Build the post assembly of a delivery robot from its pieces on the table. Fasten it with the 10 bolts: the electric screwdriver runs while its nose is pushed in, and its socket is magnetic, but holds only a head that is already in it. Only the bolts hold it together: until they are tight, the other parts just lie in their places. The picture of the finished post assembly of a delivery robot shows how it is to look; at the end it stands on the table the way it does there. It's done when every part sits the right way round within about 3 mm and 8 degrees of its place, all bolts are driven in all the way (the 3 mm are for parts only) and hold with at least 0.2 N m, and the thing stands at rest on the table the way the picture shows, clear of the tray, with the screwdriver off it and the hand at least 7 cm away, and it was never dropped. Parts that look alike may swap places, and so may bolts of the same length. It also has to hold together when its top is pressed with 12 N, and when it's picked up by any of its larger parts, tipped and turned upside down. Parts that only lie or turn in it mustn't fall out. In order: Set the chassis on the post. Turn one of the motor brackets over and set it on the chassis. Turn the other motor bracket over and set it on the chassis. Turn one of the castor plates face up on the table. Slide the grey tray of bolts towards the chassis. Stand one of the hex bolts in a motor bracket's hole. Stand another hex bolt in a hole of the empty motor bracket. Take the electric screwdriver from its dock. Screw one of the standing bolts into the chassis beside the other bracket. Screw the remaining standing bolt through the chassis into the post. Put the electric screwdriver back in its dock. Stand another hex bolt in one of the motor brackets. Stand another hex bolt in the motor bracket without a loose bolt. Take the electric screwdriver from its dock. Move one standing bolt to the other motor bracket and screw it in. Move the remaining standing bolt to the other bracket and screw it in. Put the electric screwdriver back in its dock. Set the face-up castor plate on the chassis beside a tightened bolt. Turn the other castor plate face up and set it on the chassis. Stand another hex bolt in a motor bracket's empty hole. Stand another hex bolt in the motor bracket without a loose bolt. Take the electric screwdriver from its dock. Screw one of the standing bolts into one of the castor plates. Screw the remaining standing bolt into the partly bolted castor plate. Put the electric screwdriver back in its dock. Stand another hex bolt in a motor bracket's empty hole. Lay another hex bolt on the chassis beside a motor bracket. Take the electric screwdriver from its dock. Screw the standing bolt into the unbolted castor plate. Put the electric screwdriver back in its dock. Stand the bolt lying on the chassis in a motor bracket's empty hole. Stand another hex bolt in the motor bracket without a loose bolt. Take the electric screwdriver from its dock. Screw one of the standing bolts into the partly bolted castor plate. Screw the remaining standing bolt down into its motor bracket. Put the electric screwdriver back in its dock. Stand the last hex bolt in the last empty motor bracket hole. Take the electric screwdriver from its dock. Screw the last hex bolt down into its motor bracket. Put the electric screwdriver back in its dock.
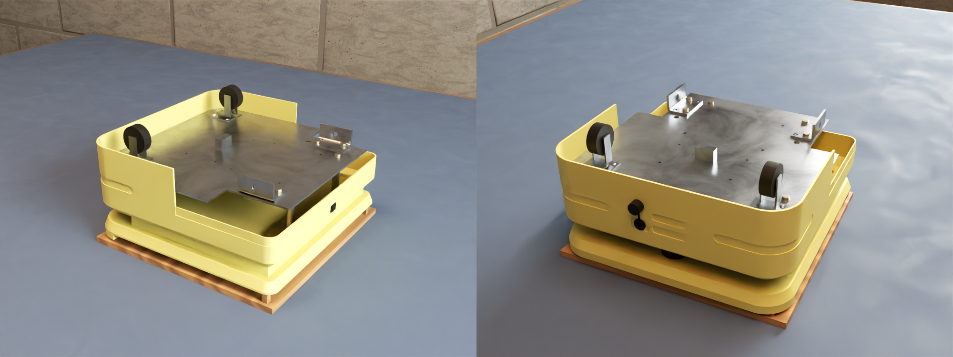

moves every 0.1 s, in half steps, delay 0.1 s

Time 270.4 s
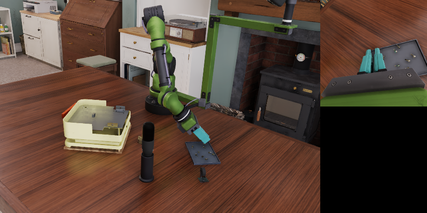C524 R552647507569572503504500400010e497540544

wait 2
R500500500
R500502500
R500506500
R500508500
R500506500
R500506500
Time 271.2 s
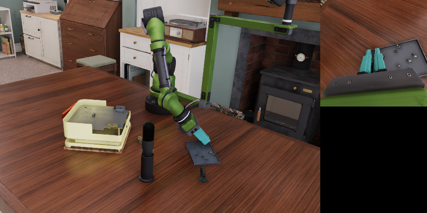C524 R552648507570572503504499400010e497541543

R500506500
R500506500
R500506500
R500506500
R500506500
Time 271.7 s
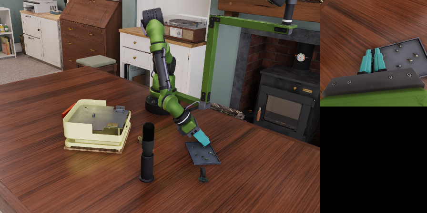C524 R552650507570572503504500400010e496542542

R500500500
hold
hold
hold
hold
R500500500500500500490
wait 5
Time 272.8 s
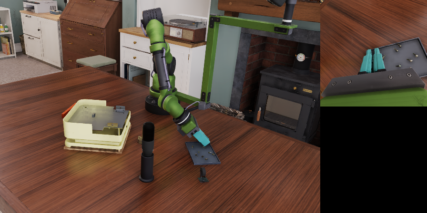C524 R552650507570572503504500400006e496542542

hold
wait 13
R498492499
R494474498503504503500
R482458491508508507500
R460454480515514512500
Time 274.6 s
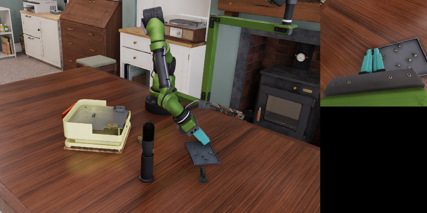C524 R552647507569572502503500400006e497540544

R440460472517520517500
R427466472518522520500
R422470474518524520500
R418472479518526520500
R416474485518526520500
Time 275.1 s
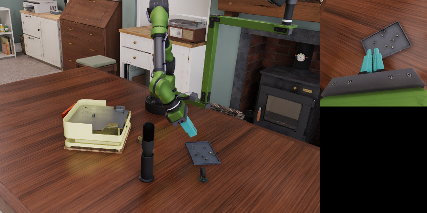C524 R536637501558582502484514402006e502533552

R414474488515526521500
R414476495515526521500
R415478504514526520500
R414478512514526520500
R414478518513528522500
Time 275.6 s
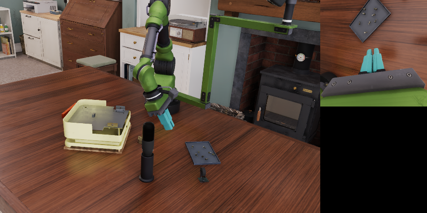C524 R513630499542591503458523412006e502530557

R415480525511528521500
R419482531509528521500
R421484538509528521500
R423484543509530521500
R424484548507530520500
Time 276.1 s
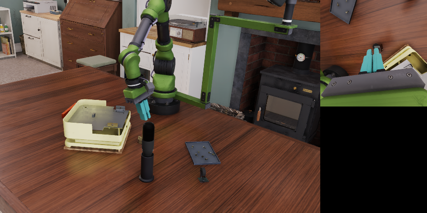C524 R491625506525597503433520429006e503527564

R428486552505530519500
R432486555505530521500
R434488560505530521500
R438494560503528520500
R447502553502526518500
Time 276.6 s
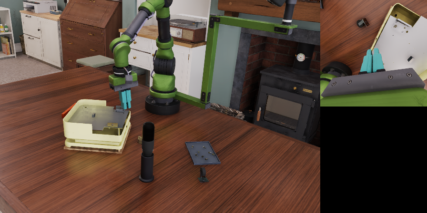C524 R472621520508600503413508452006e504523574

R461510541501520513500
R479522520502510507500
R493526506
R500516500
hold
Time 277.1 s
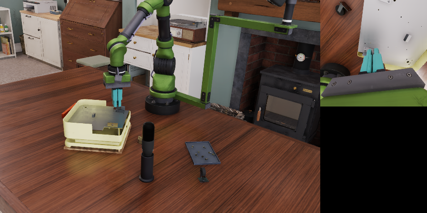C524 R464625529499600504406500465006e504523577

hold
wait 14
R501502498
R501504498
R501506498
R501508498
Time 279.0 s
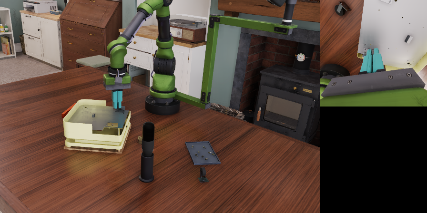C524 R464626529499600504407500464006e504523577

R500510500
R500510500
R500508500
R500508500
R500510500
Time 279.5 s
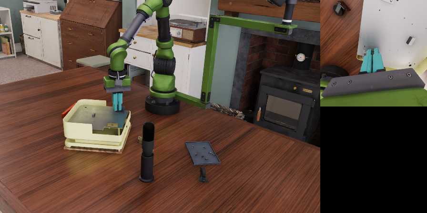C524 R464628529499600504407500464006e503523575

R500510500
R501508498
R501506498
R501504498
R501504498
